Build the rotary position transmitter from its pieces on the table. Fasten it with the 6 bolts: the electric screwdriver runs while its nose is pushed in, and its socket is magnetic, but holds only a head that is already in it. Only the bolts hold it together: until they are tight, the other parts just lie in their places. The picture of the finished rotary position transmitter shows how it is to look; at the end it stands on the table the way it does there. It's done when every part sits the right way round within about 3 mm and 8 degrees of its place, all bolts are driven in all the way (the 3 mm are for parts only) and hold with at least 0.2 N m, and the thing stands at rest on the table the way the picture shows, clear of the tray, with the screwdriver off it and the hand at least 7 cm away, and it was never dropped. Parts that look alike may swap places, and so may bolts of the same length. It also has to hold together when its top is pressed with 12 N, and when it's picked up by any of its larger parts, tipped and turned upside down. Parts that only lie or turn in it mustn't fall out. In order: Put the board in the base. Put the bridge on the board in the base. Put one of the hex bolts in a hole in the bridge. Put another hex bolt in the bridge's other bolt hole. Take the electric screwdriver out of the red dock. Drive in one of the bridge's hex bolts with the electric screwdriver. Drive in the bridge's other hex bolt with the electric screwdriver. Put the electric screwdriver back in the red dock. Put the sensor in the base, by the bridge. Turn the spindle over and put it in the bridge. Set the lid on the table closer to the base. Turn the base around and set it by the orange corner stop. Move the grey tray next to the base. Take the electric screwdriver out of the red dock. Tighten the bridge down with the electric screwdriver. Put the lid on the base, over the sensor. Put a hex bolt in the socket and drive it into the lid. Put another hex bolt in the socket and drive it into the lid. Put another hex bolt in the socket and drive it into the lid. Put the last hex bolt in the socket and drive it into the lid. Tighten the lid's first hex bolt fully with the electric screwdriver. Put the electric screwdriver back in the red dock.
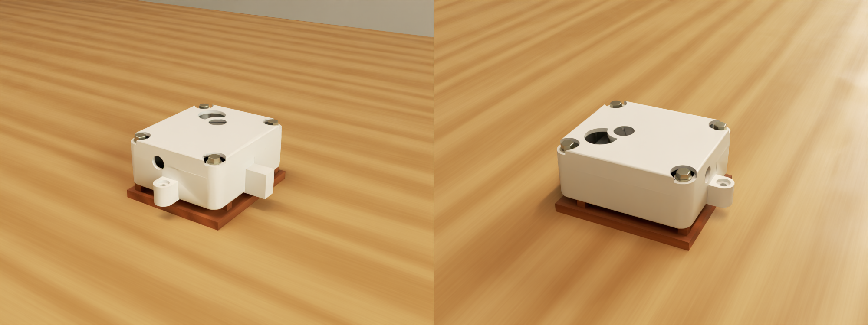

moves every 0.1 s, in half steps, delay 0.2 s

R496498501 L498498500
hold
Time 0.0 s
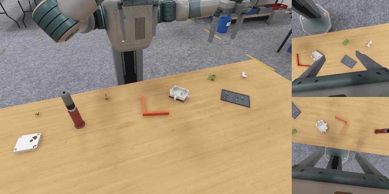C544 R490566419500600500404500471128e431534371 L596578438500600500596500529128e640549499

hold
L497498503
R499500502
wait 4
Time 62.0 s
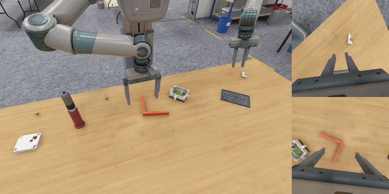C544 R493627378500600500404500471128e409547384 L642623445517598491593481470039e662529525

L566534526501514496500
L545540518
L527540510500504498500
L514530505
hold
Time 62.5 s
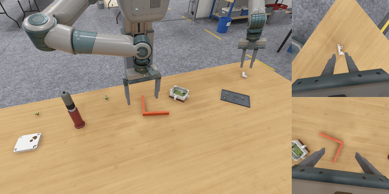C544 R493627378500600500404500471128e409547384 L659629451519598490586479455039e661528534

L500504500500500498500
hold
hold
hold
hold
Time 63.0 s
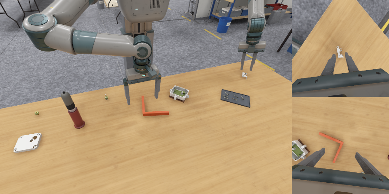C544 R493627378500600500404500471128e409547384 L661633451520598490586478454039e661529533

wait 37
L499500504500500500494
L507514511
L514530517
L518542516
L515544511498498499500
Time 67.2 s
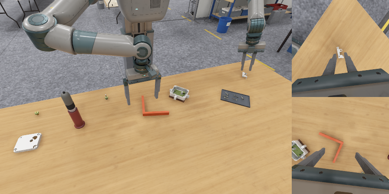C544 R493627378500600500404500471128e409547384 L662634452520597490586478454033e661529533

L510538506
L505528503
L502514500
L500506500
L498500500
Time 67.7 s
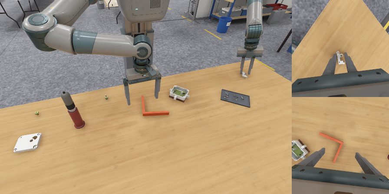C544 R493627378500600500404500471128e409547384 L665642454520597489586477455033e661531532

hold
L498498500500500500467
hold
hold
hold
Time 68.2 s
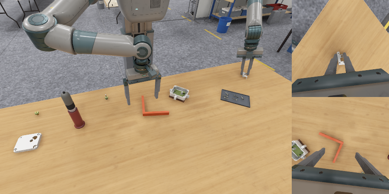C544 R493627378500600500404500471128e409547384 L665644454520597489586477455023e661531532

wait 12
L496496501
L496482501
L496462501
L481440496500498500500
L458428487500496502500
L428432474499488502500
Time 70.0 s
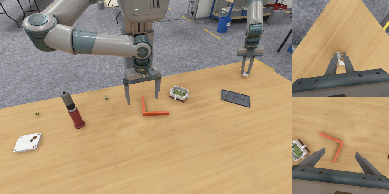C544 R493627378500600500404500471128e409547384 L664640453520597489586477455024e661531533

L405444461497480505500e506500455
L387462455497470507500
L382474454496462509500
L380484454496456511500
L380488454494454512500
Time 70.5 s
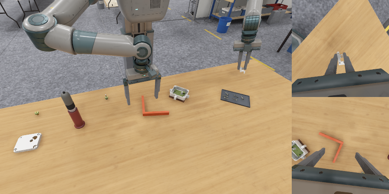C544 R493627378500600500404500471128e409548384 L648629447519598490592479467024e662529529

L383490455496454511500e495522400
L383490457496454511500
L385488457496452511500
L383488455496452511500
L383490455496452511500
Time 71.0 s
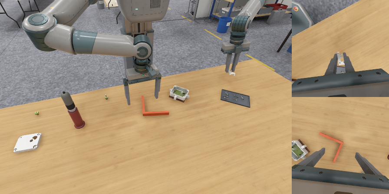C544 R493627378500600500404500471128e409547384 L623627437514599492599486500024e661534510

L384490453498452509500e469528386
L385492455498452509500
L384490453498452509500
L381488456498452511500
L381488456500452510500e445528390
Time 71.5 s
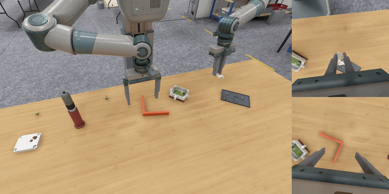C544 R493627378500600500404500471128e409547384 L599625427510599495594493535024e656540487

L382488454500452508500
L384490451500452508500
L384490451500452508500
L386492453500454508500
L389494456501460506500
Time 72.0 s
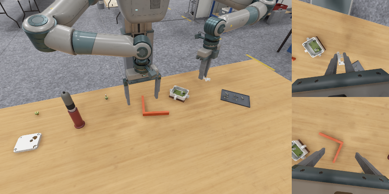C544 R493627378500600500404500471128e409548384 L577623418505600497578498562024e645547465

L394500461501466506500e424524421
L405508465501474504500
L417520468499482504500
L435530476499488502500
L451538483
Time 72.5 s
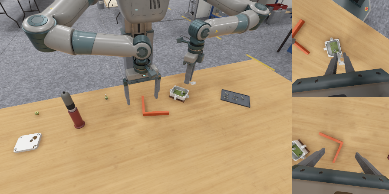C544 R493627378500600500404500471128e409548384 L552623408501600500556499583024e629552447

L471542490
L486540495
L496530499
hold
hold
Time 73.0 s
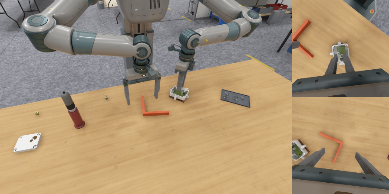C544 R493627378500600500404500471128e409548384 L544631404501600500553500585024e620559441

hold
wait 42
L499504504500498500500
L497508505499498502500
L497512505
L499512502
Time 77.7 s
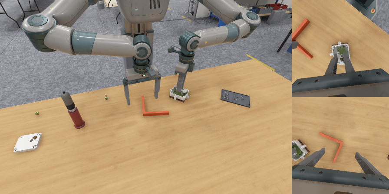C544 R493627378500600500404500471128e409548384 L544633404500600499552500585024e620560442

L500512502
L500510500
L502510501
L502510501
L502510501
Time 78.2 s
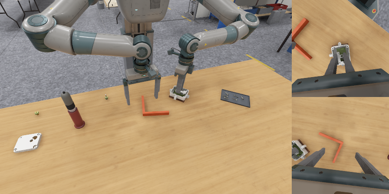C544 R493627378500600500404500471128e409548384 L544636404499600499552501585024e620562443

L502510501
hold
L500506502
L500504502
L500504502
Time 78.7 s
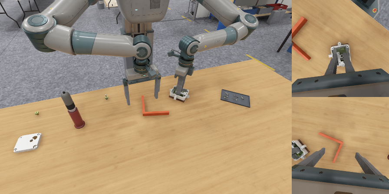C544 R493627378500600500404500471128e409548384 L544638404499600499552501585024e620563444

L500504502
L499504502
L499504502
L500502502
hold
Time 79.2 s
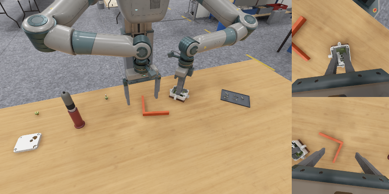C544 R493627378500600500404500471128e409548384 L544639404499600499552501585024e620564444

hold
hold
hold
hold
L500498502
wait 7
L500498500500500500515
L498498500500500500504
